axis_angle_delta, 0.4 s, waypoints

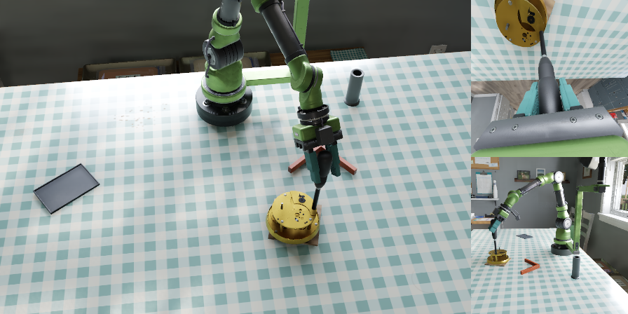R 459 186 979, 56 16 -81, -28 96 0, 39. Camera 1229 -98 1974, -64 7 -76, 11 99 0

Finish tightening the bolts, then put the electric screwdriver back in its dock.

position: 0.0 0.0 0.3; rotation: -0.36 0.92 0.14 0.3; gripper: 2.9
